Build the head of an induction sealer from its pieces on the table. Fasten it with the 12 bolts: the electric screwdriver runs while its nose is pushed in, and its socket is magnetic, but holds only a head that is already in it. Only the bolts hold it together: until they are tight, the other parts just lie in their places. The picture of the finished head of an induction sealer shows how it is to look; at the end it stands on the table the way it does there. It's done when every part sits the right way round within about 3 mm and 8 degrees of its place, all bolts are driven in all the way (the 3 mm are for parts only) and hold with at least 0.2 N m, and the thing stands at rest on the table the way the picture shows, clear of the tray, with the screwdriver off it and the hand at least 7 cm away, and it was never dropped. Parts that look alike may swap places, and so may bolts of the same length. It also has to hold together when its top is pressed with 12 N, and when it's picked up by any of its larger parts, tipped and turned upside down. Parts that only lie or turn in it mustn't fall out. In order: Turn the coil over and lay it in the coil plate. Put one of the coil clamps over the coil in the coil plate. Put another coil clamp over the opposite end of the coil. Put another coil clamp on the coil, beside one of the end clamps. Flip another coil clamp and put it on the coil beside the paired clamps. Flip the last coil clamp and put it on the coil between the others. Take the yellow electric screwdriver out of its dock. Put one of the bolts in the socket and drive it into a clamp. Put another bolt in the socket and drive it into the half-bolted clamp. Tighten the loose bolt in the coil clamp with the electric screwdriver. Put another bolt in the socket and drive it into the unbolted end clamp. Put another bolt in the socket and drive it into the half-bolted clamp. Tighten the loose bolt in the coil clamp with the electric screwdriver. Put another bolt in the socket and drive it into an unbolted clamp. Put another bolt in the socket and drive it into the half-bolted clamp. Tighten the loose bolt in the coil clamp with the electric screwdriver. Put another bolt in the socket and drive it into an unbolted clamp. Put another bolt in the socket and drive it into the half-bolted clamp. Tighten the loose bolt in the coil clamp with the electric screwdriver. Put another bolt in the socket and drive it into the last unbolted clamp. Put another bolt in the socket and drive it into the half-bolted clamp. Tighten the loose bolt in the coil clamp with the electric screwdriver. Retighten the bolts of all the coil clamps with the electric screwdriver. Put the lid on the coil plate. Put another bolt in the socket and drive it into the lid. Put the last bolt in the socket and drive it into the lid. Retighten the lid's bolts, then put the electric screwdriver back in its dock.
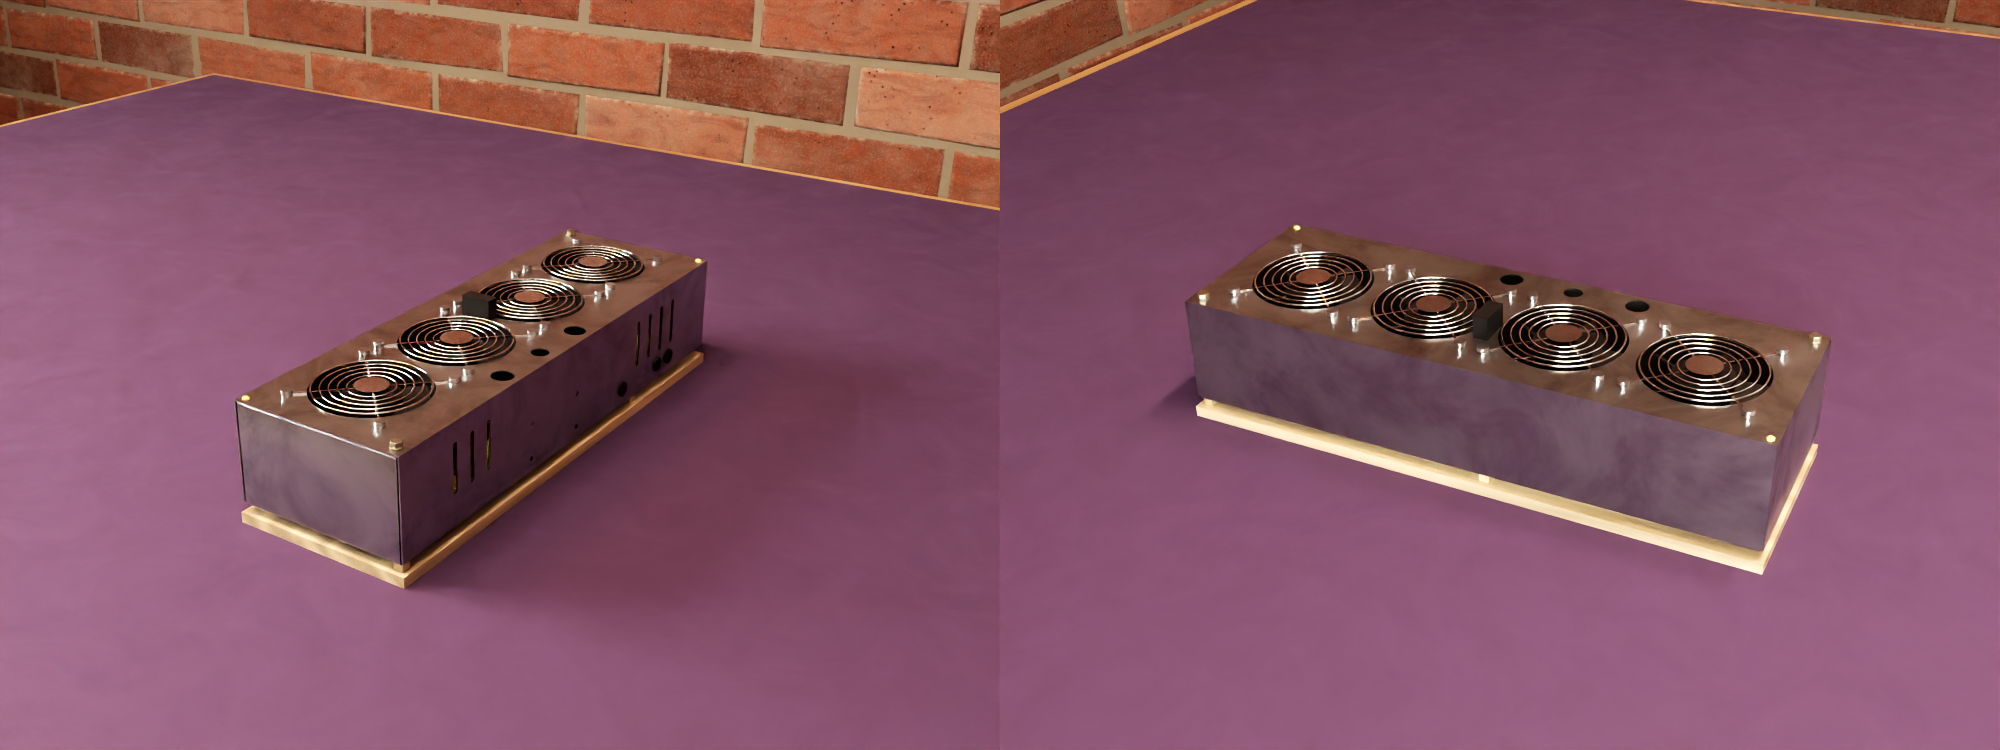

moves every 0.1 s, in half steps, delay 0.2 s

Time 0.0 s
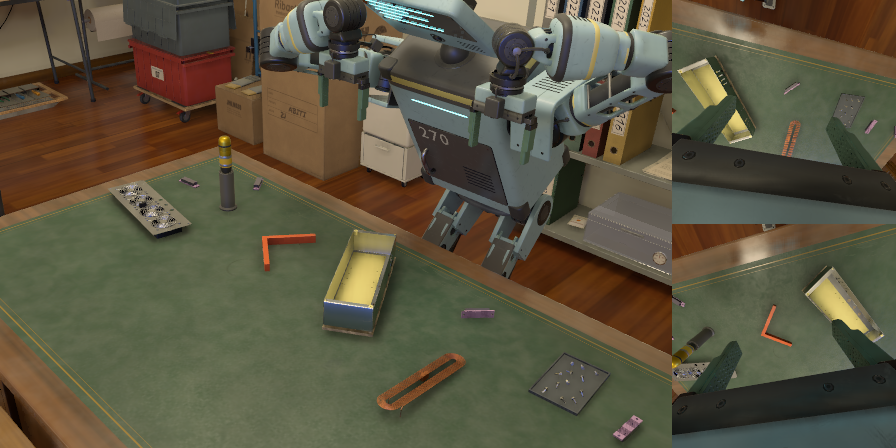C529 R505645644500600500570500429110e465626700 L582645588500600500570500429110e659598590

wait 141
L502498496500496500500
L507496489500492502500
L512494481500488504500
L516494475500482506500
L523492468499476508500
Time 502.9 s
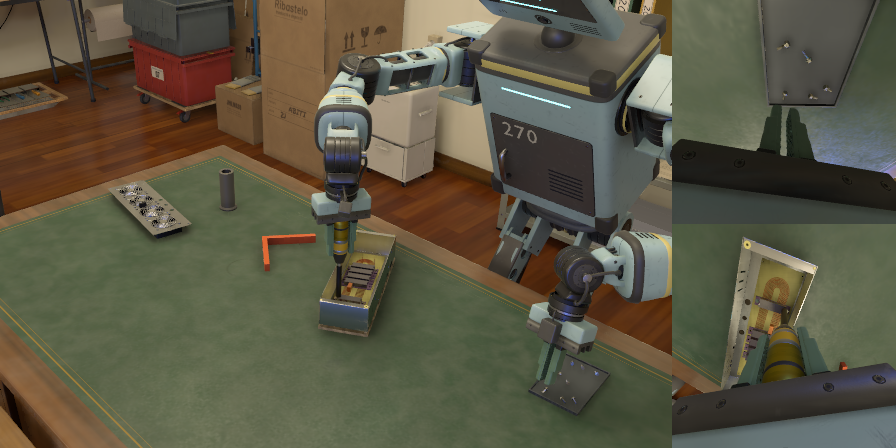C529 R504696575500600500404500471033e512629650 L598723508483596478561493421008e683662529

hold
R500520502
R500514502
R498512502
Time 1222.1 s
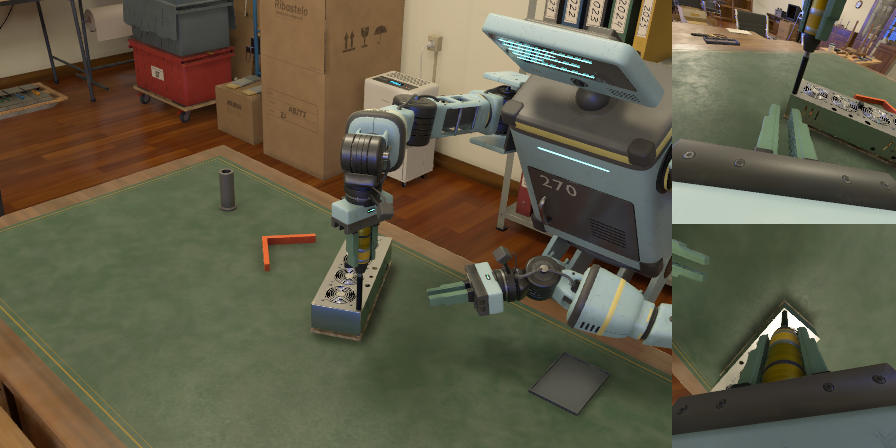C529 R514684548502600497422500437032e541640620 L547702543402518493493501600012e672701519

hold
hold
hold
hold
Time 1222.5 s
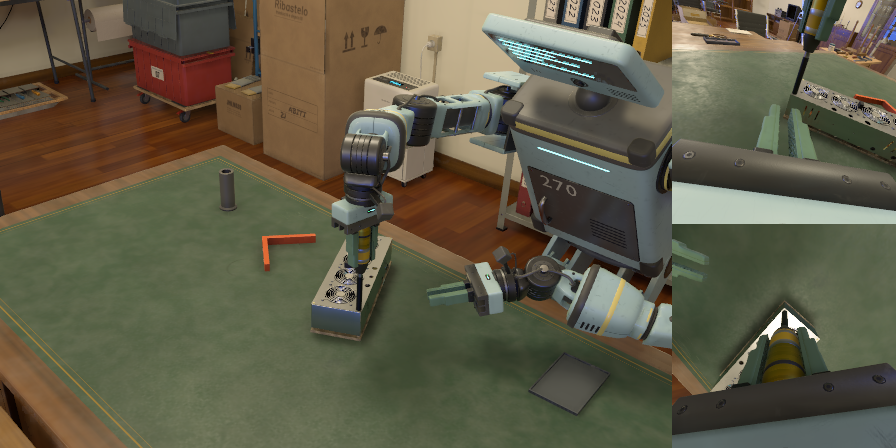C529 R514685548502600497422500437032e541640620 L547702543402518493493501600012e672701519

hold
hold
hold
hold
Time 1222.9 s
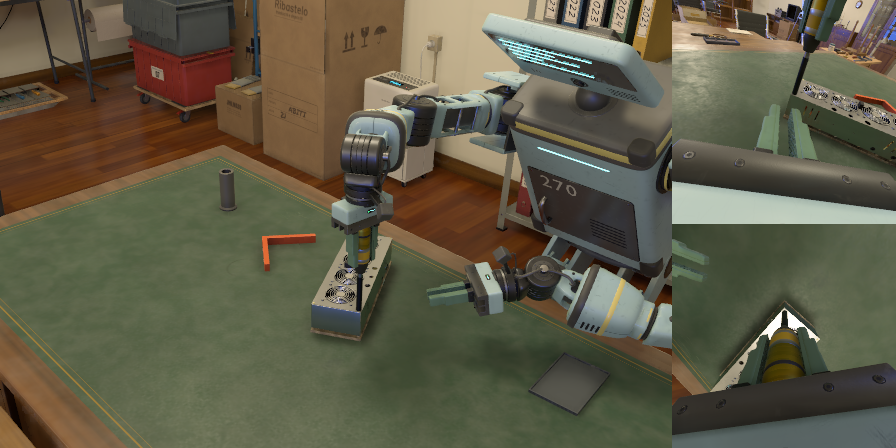C529 R514685548502600497422500437032e541640620 L547702543402518493493501600012e672701519

R498508500
hold
R498502500
R498498500
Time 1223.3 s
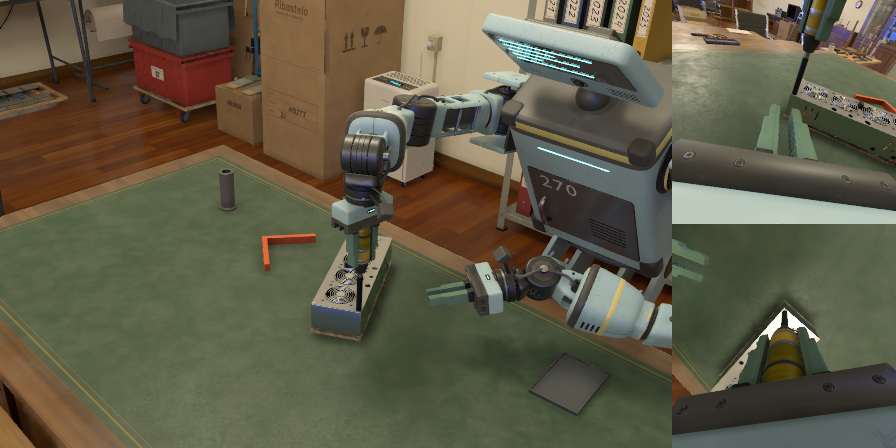C529 R514685548502600497422500437032e541640620 L547702543402518493493501600012e672701519

R498498500
hold
R500506500
R500512502
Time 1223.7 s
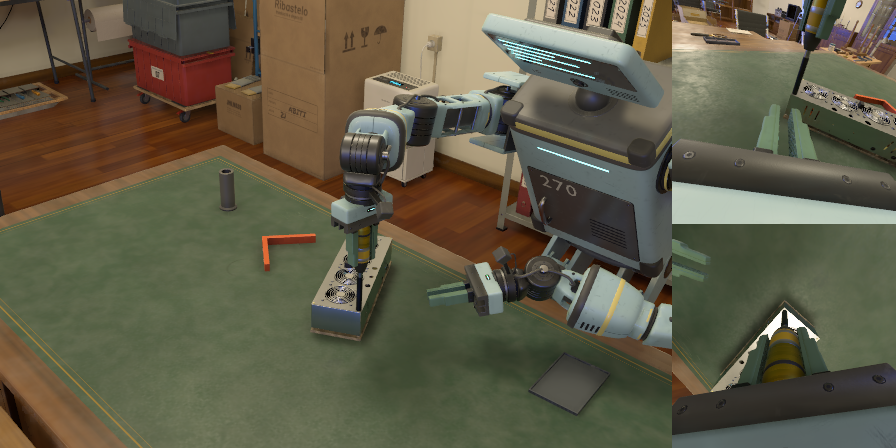C529 R514684548503600497422500437032e541640620 L547702543402518493493501600012e672701519

R498512500
R498510500
hold
R498508500
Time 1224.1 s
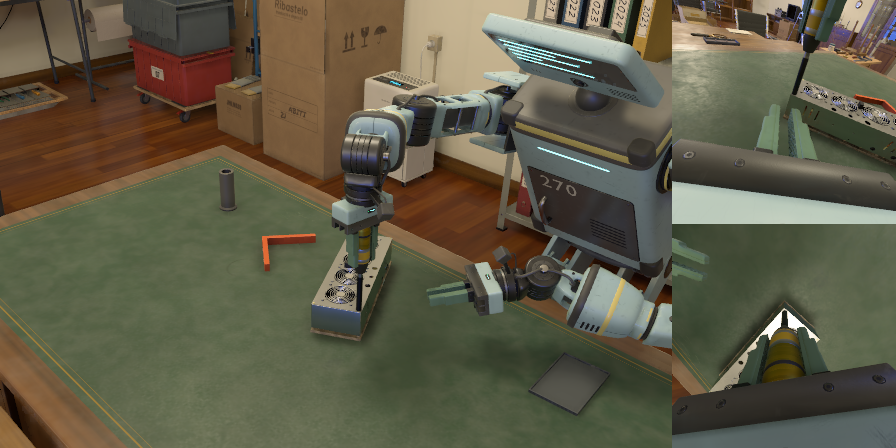C529 R514685548502600497423500436032e541640620 L547702543402518493493501600012e672701519

R498502500
R498496500
hold
R498500500
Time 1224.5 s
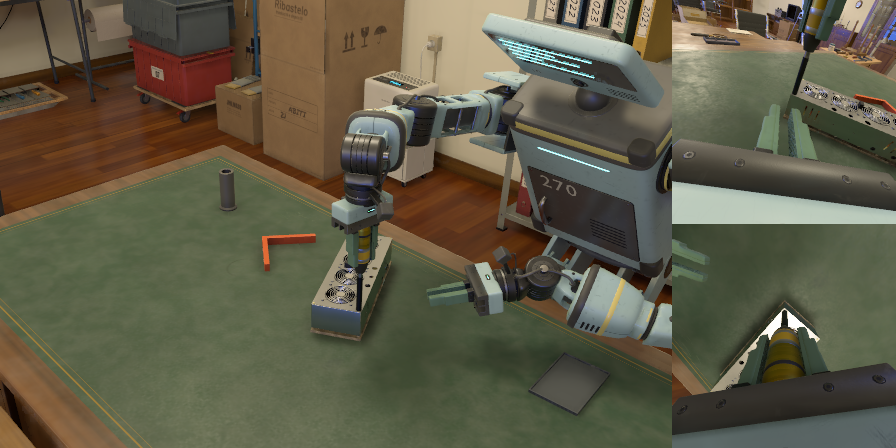C529 R514684548502600497422500437032e541640620 L547702543402518493493501600012e672701519

hold
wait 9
R500500500500496502500
R500500500500494502500
R500498500
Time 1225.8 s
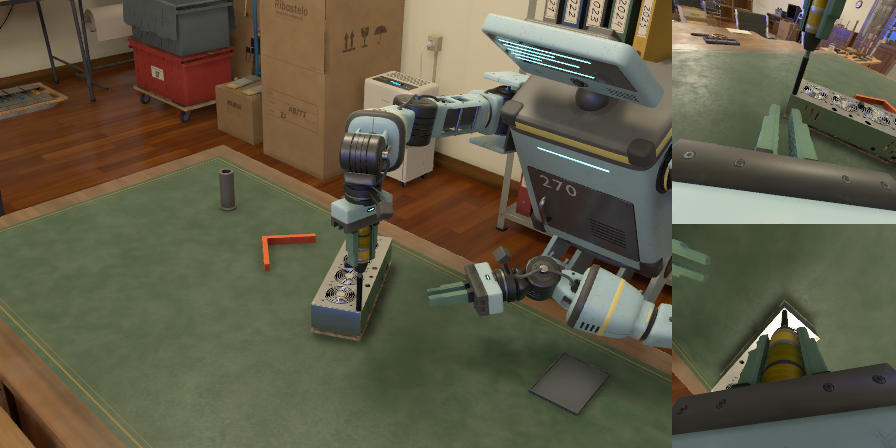C529 R514684548503600497422500437032e541640620 L547702543402518493493501600012e672701519

R500496500500498500500
R500490500
R500486500
R500486500
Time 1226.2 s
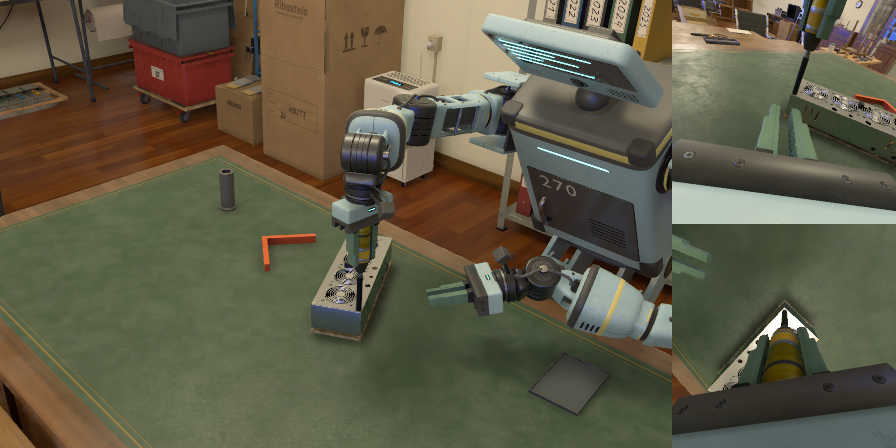C529 R514684548502600497424500435032e541640620 L547702543402518493493501600012e672701519

hold
hold
hold
hold
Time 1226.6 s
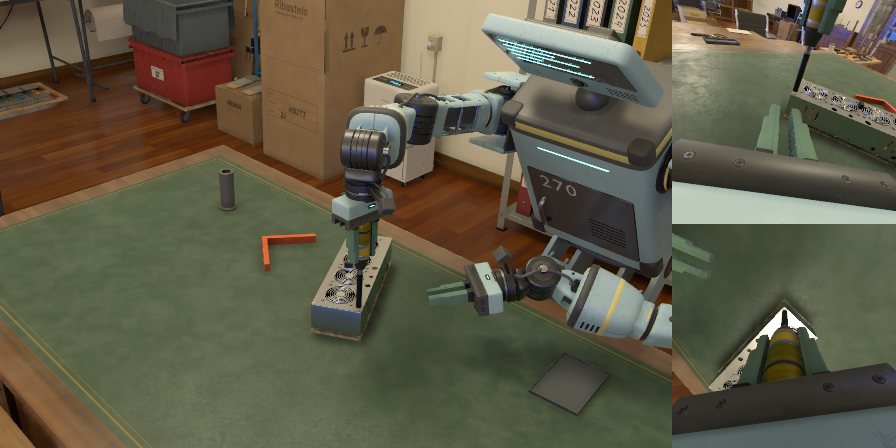C529 R514682548502600497424500435032e542639620 L547702543402518493493501600012e672701519

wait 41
R500496500
R500482502500504500500
R502468504500508500500
R501466516
R500474530
R496476552
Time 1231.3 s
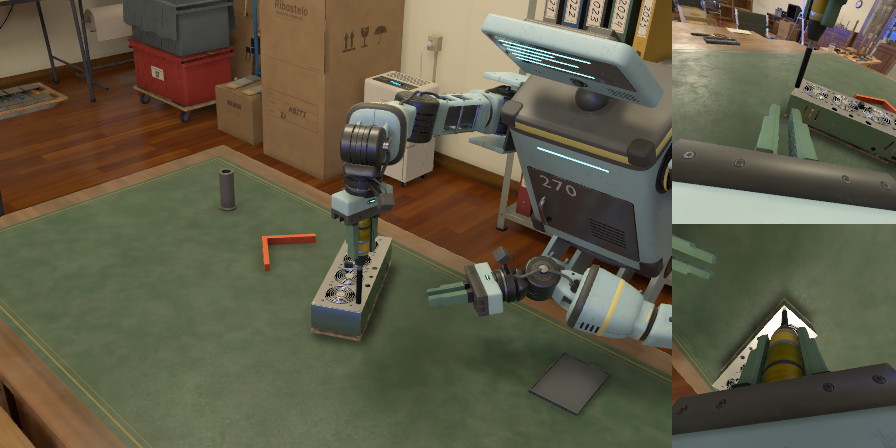C529 R514679548502600497422500437032e542638620 L547702543402518493493501600012e672701519

R496476572e445480584
R497474592
R498474606
R495474612
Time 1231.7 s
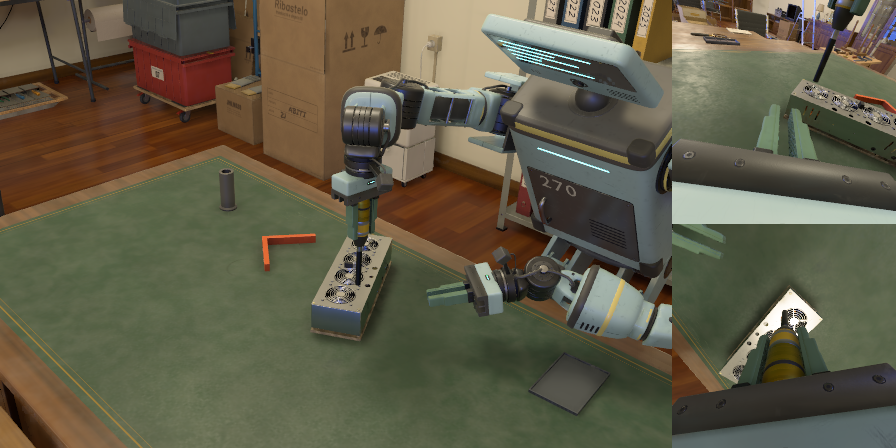C529 R514673561502600497422500437032e530633639 L547703543402518493493500600012e672702518

R495482616
R495492618
R497502618
R495510614e489512612
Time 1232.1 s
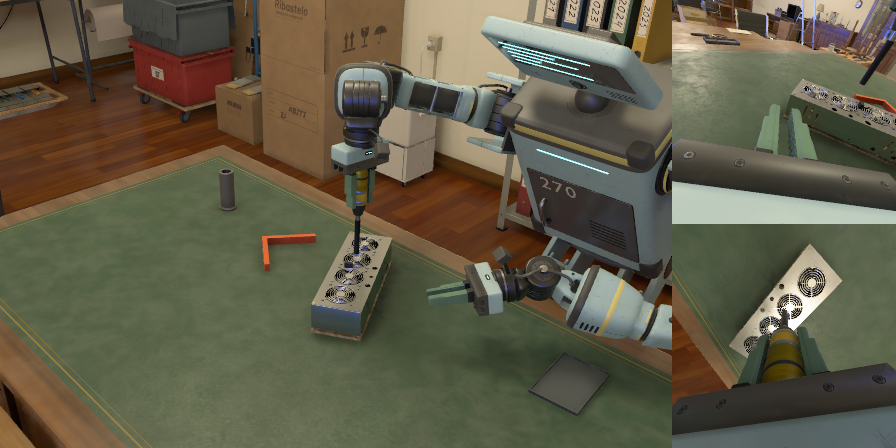C529 R513669585502600497422499437032e522633664 L547702543402518493493500600012e671702518

R493514610
R494518602
R493520594
R494518576
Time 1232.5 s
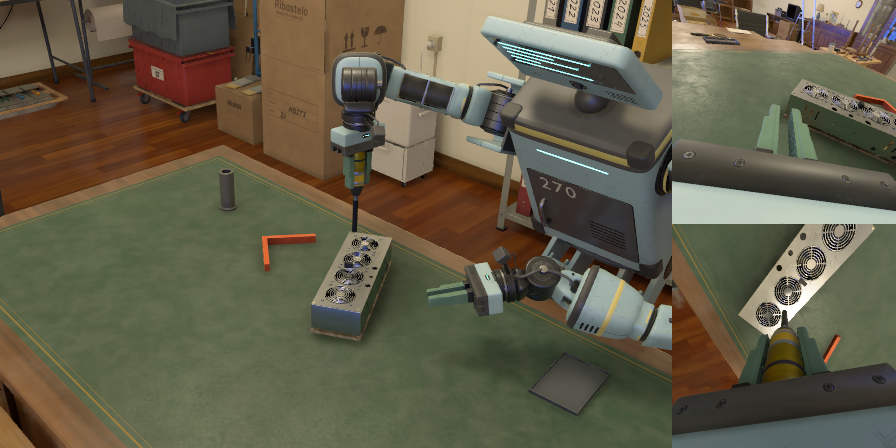C529 R513671606502600497422499437032e521636682 L547702543402518493493500600012e671702518

R496512556
R498508530
R497508512
hold
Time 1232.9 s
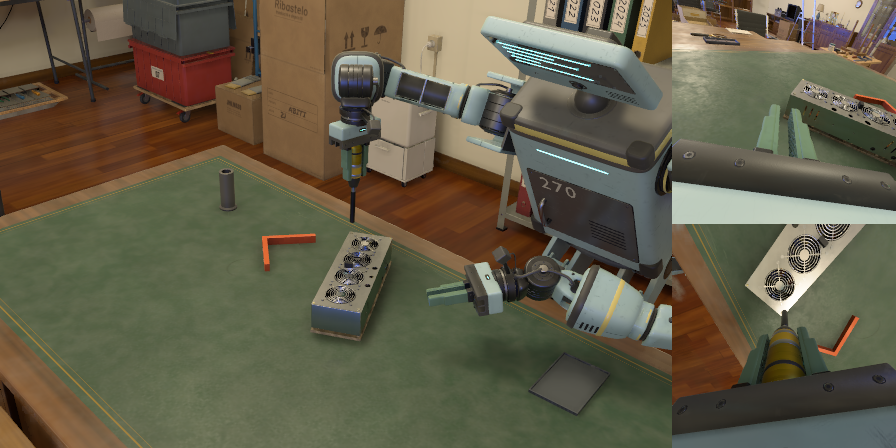C529 R512675623502600497422500437032e523641698 L547702543402518493493501600012e671702518

hold
hold
hold
hold
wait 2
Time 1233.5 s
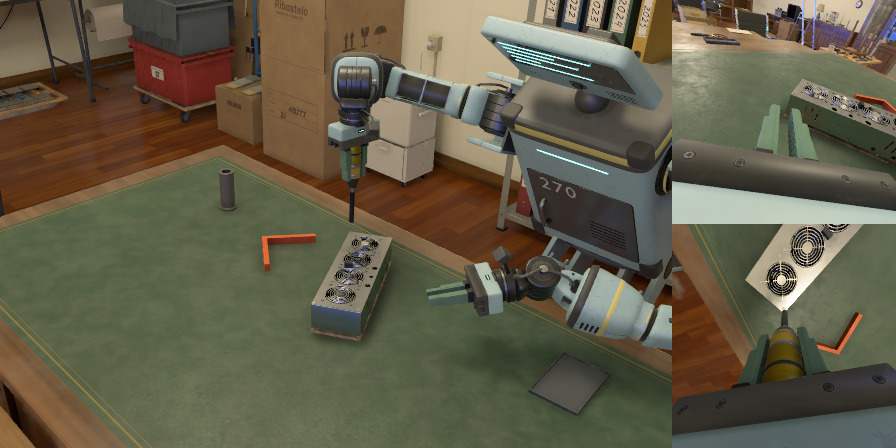C529 R511676625502600497422500437032e524641699 L547702543402518493493501600012e671702518

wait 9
R502502502
R504514502
R506522502
R504520502
R502514502
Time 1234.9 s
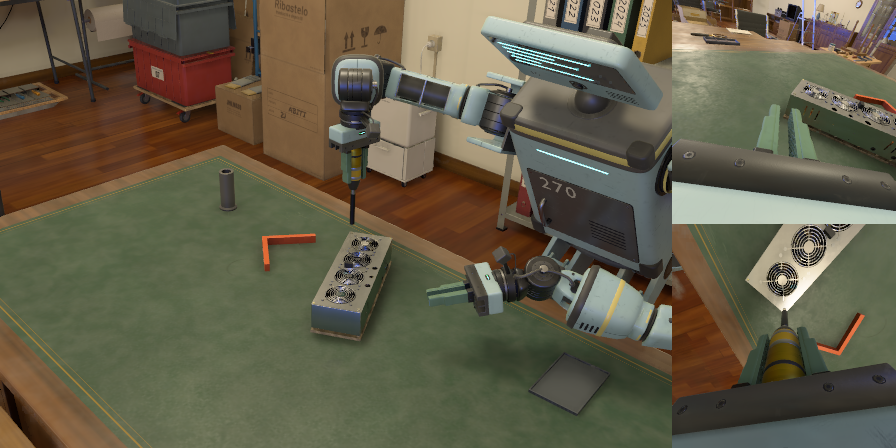C529 R512679625502600497422500437032e524642700 L547702543402518493493501600012e671702518

R502514500
R502514500
R500510500
R500506500e500494502
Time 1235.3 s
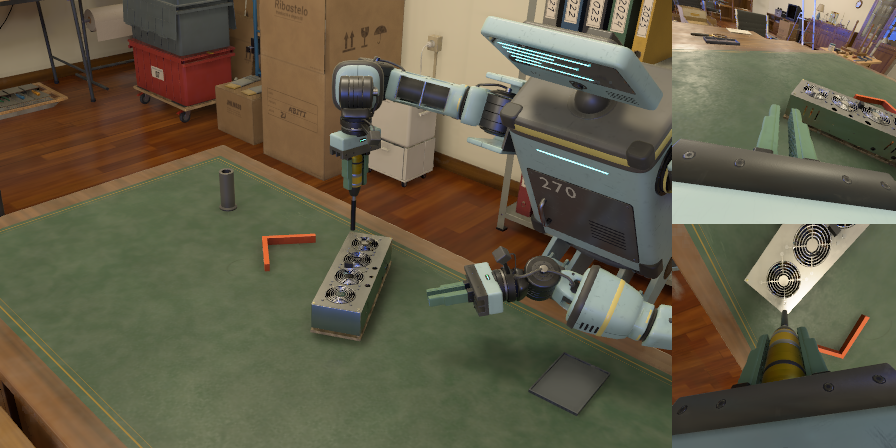C529 R513683625502600497422500437032e524644701 L547702543402518493493501600012e671702518

R498504502 Le502498504
Re502498502
R496502500
hold
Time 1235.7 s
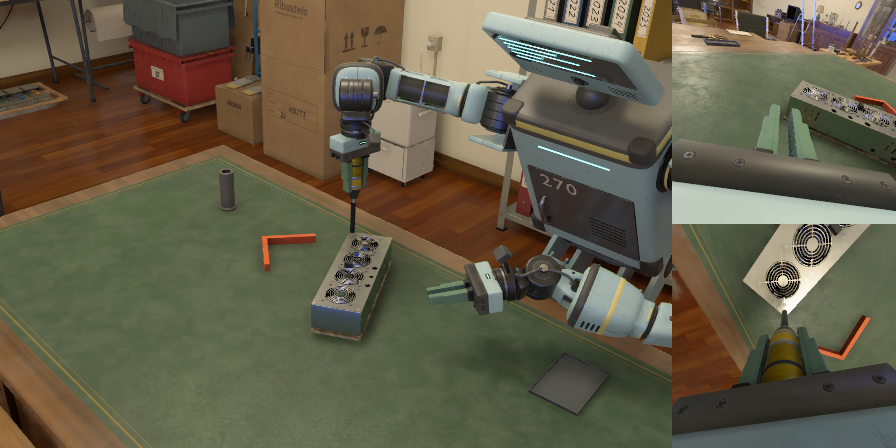C529 R512684625502600497422500437032e524644702 L547703543402518493493500600012e672702519

R498504496
hold
R502506498
R502510502
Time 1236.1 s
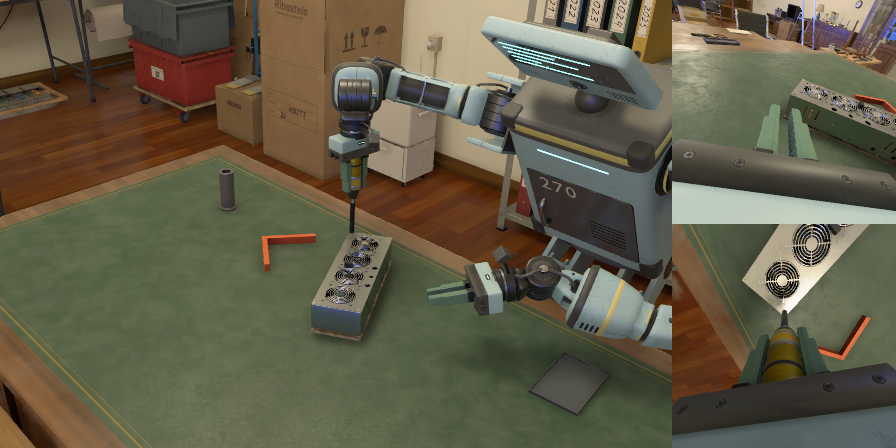C529 R512684625502600498422500437032e524643701 L547702543402518493493501600012e671702518

R500512502
R500512500
R500510500
hold
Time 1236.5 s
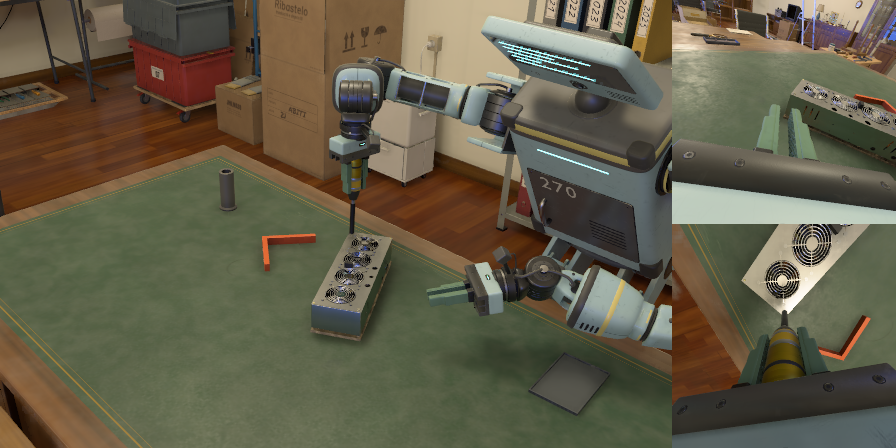C529 R512685625502600497422500437032e524644701 L547702543402518493493501600012e672702518

hold
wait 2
R500506500
R500500500
R500494500
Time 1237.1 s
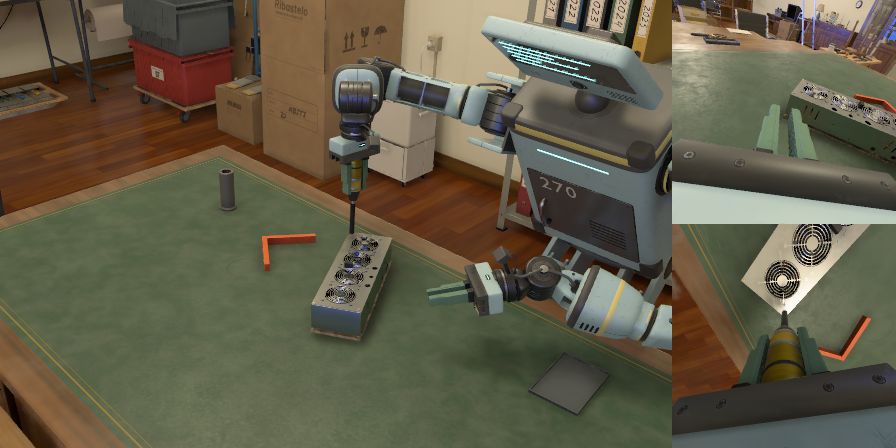C529 R512685625502600497422500437032e524644701 L547702543402518493493501600012e671702518

hold
R502502500
R502506500
R500512500
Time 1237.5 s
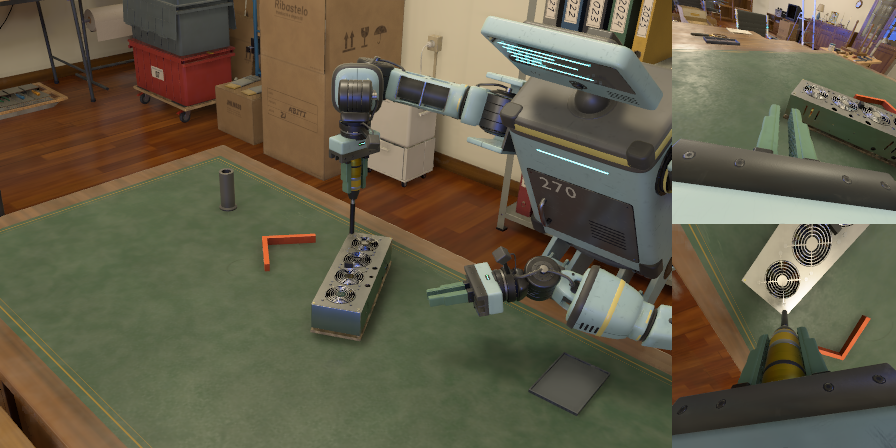C529 R512684625502600497422500437032e524644701 L547702543402518493493501600012e671702518

hold
R500508500
hold
R500506500
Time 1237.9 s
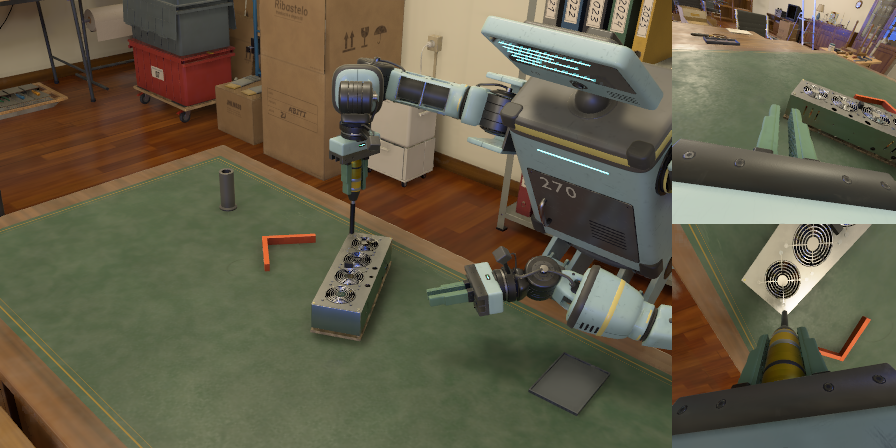C529 R512685625502600497423500437032e524644701 L547702543402518493493501600012e671702518

R500500500
R500496500
R500498500
hold
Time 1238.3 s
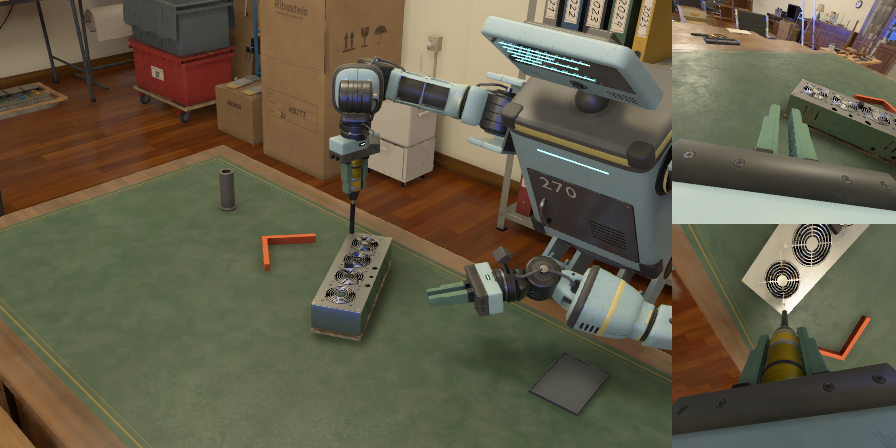C529 R512684625502600497422500437032e524644701 L547702543402518493493501600012e671702518

hold
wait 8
R500500500500498500500
R498500502500494500500
R498498502500494500500
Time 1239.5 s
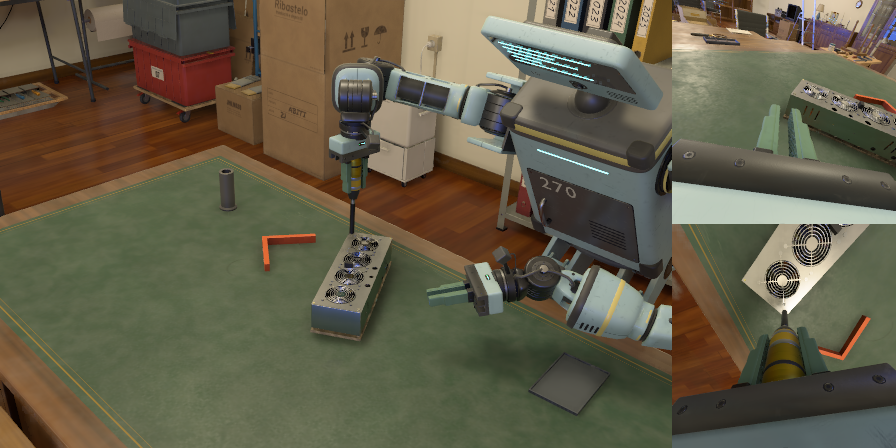C529 R512684625502600497422500437032e524644701 L547702543402518493493501600012e671702518

R498498500
R498494500
R498490500
R498486500
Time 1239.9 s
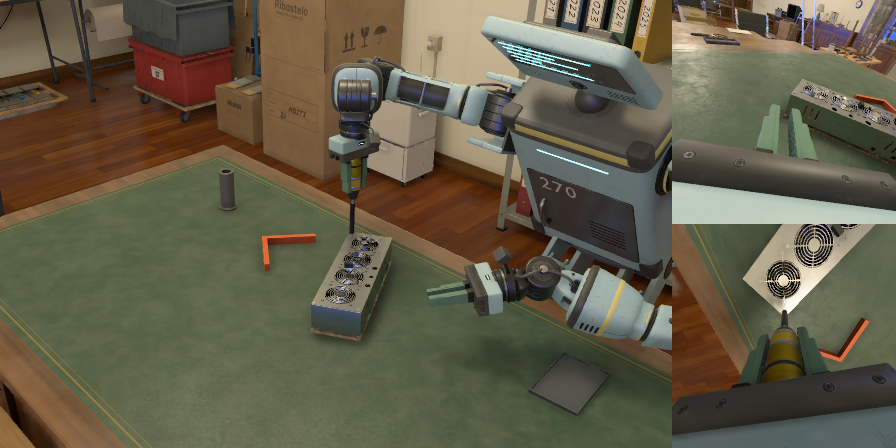C529 R512684625503600497424500435032e524644701 L547702543402518493493501600012e672702518

hold
hold
hold
hold
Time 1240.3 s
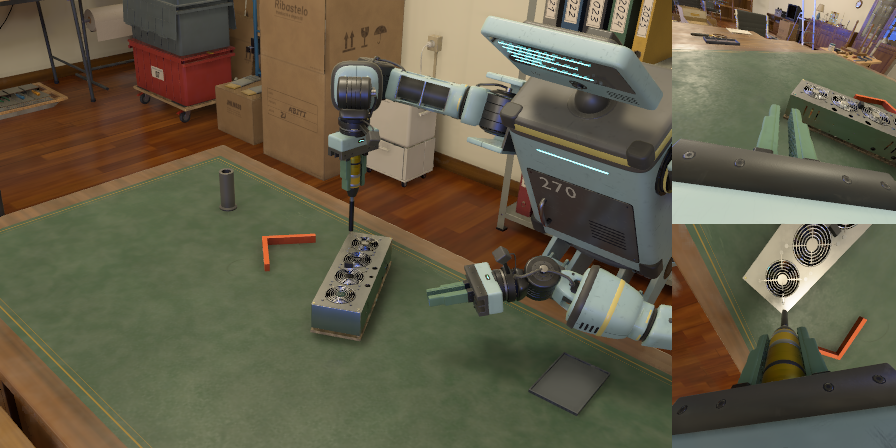C529 R511682625502600497424500435032e524643701 L547702543402518493493501600012e671702518

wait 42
R502484500500502500500
R502468500500506500500
R501466488500506500500
R502474474
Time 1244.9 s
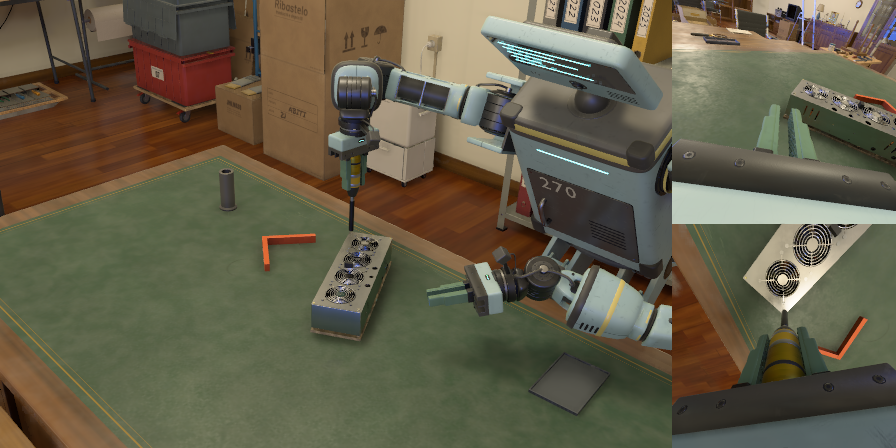C529 R512680625502600497423500436032e524642700 L547702543402518493493501600012e671702518

R504476450
R506474428
R505474410e493470415
R506476400
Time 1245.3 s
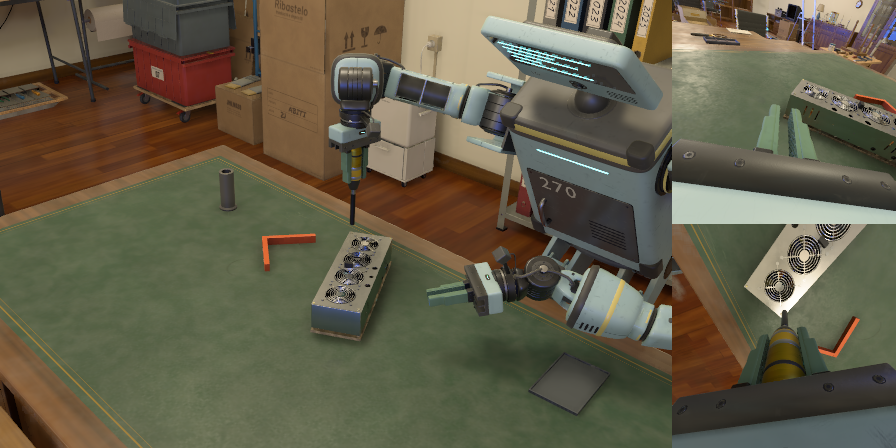C529 R512675619502600497422500437032e522640694 L547702543402518493493501600012e671702518

R505480390
R505486384
R503494382 L500500500
R501502380
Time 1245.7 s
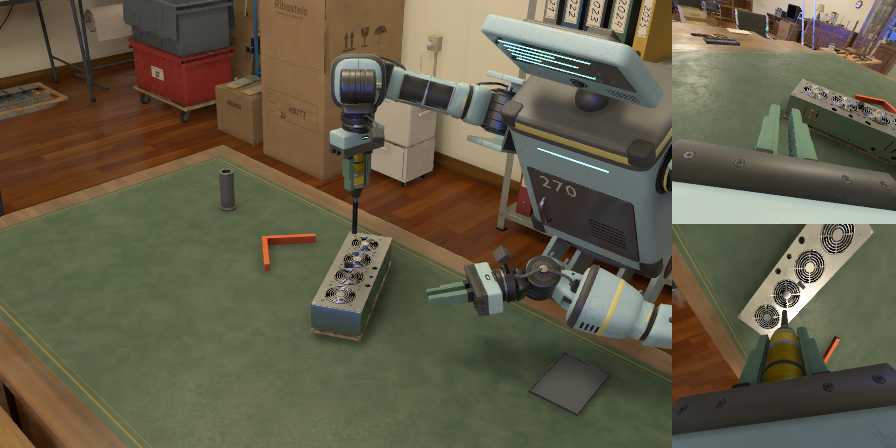C529 R513671598502600498422501437032e521634673 L547702543402518493493501600012e672702519

R501510384
R505516390
R506520398
R507520404
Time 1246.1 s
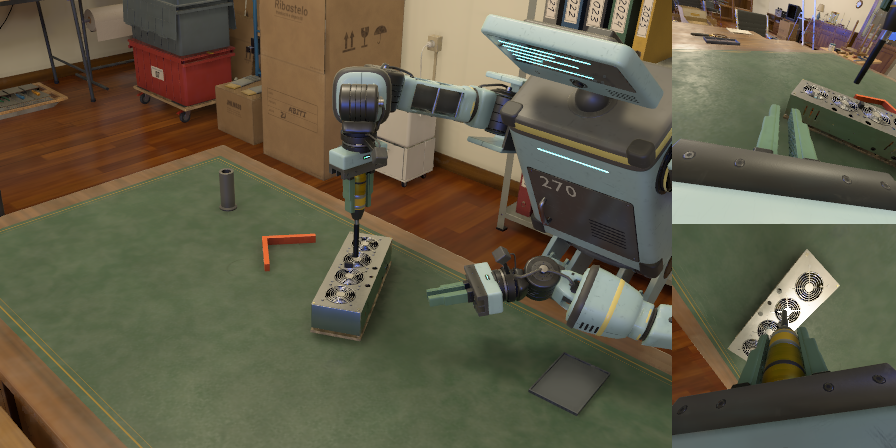C529 R513671573503600498422501437032e527633647 L547702543402518493493501600012e672702519

R506516420
R503510438
R499506464
R499508484
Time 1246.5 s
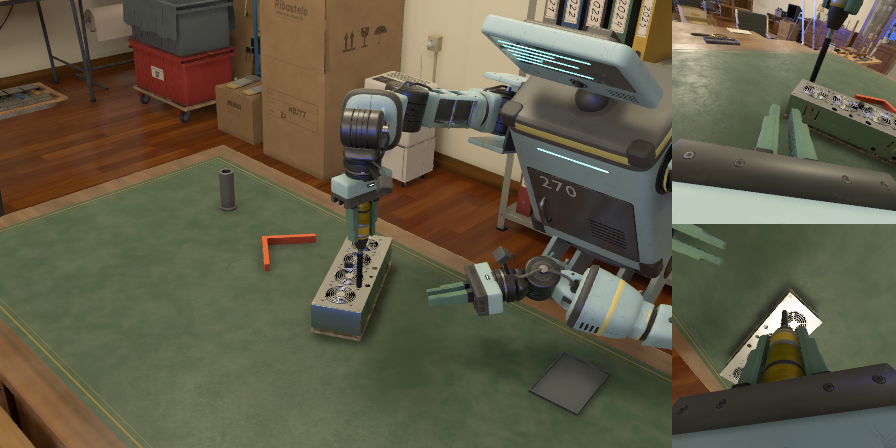C529 R514675551503600498422501437032e542636620 L547702543402518493493500600012e672702519

hold
hold
hold
hold
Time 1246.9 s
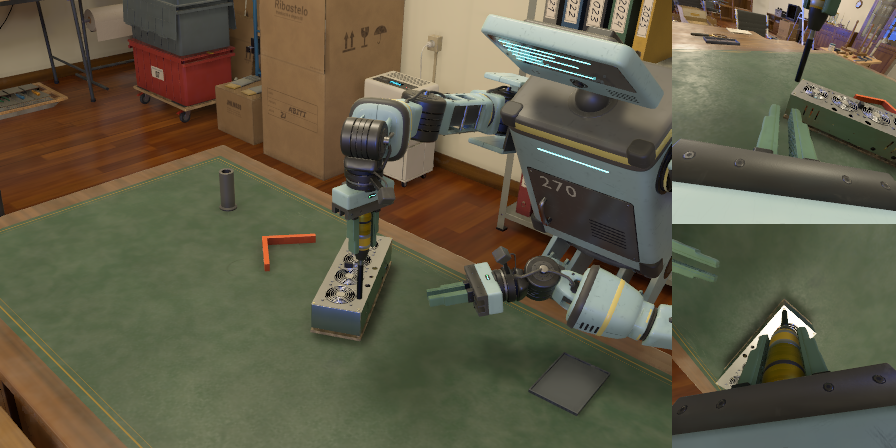C529 R514677547502600498422500437032e545637617 L547702543402518493493501600012e672702519

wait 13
R500500500
R500510502
R500518504
R498518504
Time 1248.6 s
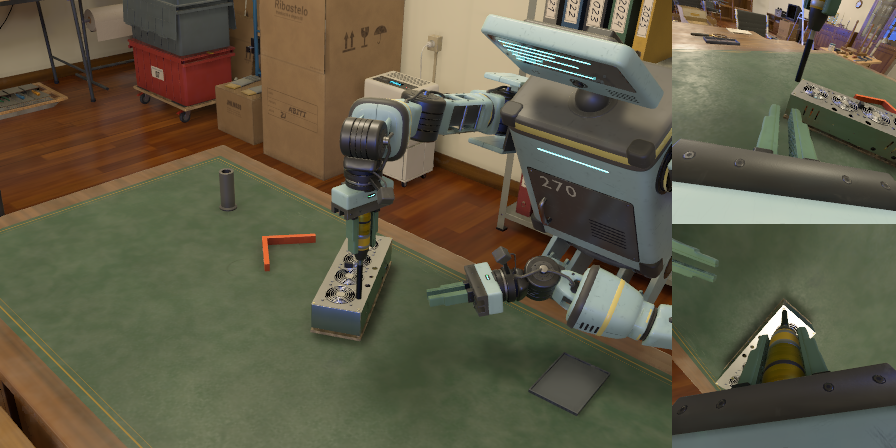C529 R514677547502600497422500437032e544637617 L547702543402518493493501600012e672702519

R500516502
R502516500
R500516502
R500512502
